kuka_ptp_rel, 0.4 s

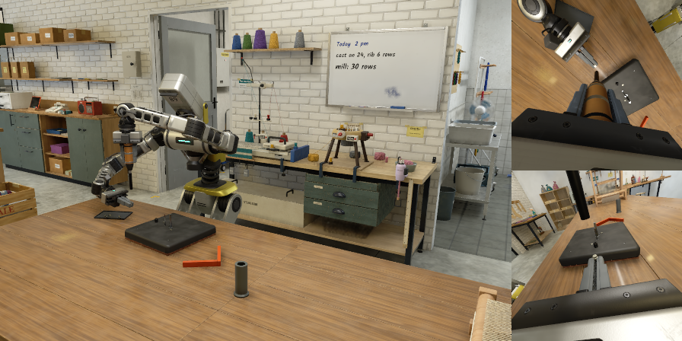R joints 49 40 -66 87 139 -49 92, 460 -17 97, -1 98 -21, 100 1 1, 3. L joints 110 9 -85 72 107 -103 100, 459 0 299, 0 0 -100, -55 83 0, 35. Torso joints 338. Base. Camera 1606 1366 666, -82 -52 -24, -54 84 0

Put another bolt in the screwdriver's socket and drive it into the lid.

R: PTP_REL {A1 -1.28, A2 -1.46, A3 0.87, A4 -1.44, A5 2.78, A6 0.03, A7 -2.65}
R: GRIP(0.0)
L: PTP_REL {A1 -2.18, A2 0.88, A3 -1.58, A4 2.74, A5 -1.27, A6 2.81, A7 0.99}
L: GRIP(25.3)
